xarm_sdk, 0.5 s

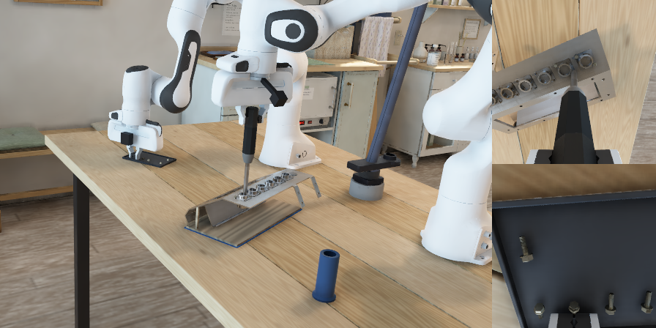R 521 -531 17, 1 0 -100, -46 89 0, 2. L 504 84 292, 0 0 -100, 100 0 0, 28. Camera 1229 1119 595, -54 -78 -31, -83 55 8
right.set_servo_cartesian([521.5, -531.0, 17.4, -179.9, 0.6, -152.4])
right.set_gripper_position(17)
left.set_servo_cartesian([503.5, 83.8, 291.7, -180.0, 0.2, 90.2])
left.set_gripper_position(298)

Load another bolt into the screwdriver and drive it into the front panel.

right.set_servo_cartesian([521.4, -531.0, 16.8, -179.9, 0.6, -152.4])
right.set_gripper_position(0)
left.set_servo_cartesian([503.4, 84.0, 286.1, -180.2, 0.5, 90.2])
left.set_gripper_position(0)
